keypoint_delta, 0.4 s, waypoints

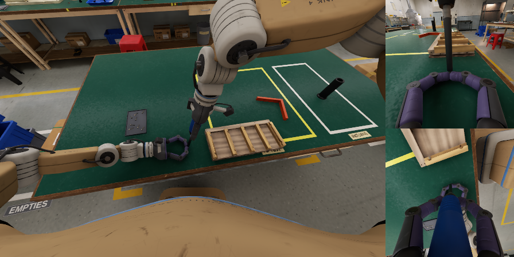R 4 381 239, -18 98 -3, -17 -6 -98, 24, tips 0 -20 146, 0 21 147. L -16 508 234, 97 19 17, 17 0 -99, 0, tips 0 7 129, 0 -6 130. Base. Head 0 57. Camera 516, 0 84 54, 100 0 0

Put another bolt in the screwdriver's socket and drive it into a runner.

R498505499499500485504502514t500527486i500461478 L500500500t500498499i500505497
